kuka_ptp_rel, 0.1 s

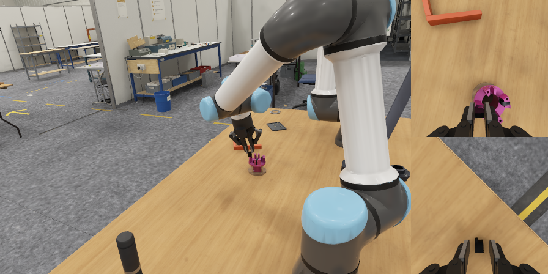R joints -86 4 137 141 90 140, 216 -786 44, -1 0 -100, -72 -69 1, 30. L joints 31 14 113 129 75 -48, 412 -14 108, -11 -24 -97, -97 -18 15, 14. Camera 34 938 586, 48 -79 -38, -87 -49 -8

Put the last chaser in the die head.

R: PTP_REL {A1 0.00, A2 0.29, A3 0.10, A4 0.40, A5 0.00, A6 0.00}
L: PTP_REL {A1 0.06, A2 0.11, A3 0.10, A4 0.23, A5 0.00, A6 0.06}
L: GRIP(8.0)
